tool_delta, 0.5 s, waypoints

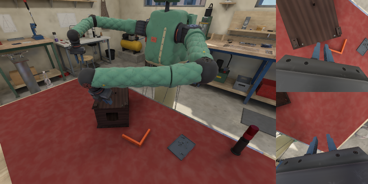R -489 391 1027, 1 100 0, -100 1 -8, 30. L -161 439 547, 21 90 37, 91 -5 -40, 14. Base. Camera 1434, 1 56 83, 100 -1 0

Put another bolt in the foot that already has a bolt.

R499501501500500500500 L543683541496450487495 B500500500
